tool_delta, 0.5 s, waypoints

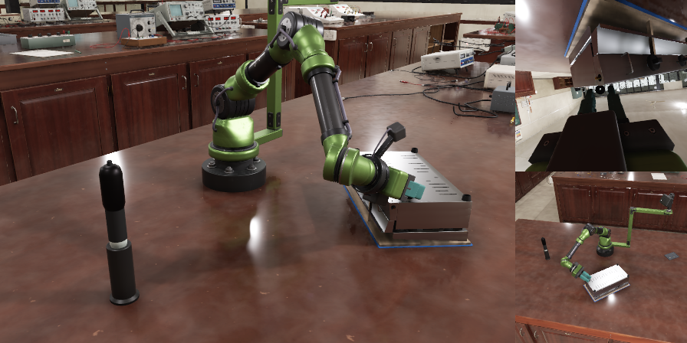R 296 363 867, 73 42 54, -60 0 80, 25. Camera 479, 0 35 94, 100 0 0

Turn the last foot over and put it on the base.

R495500510500568500500
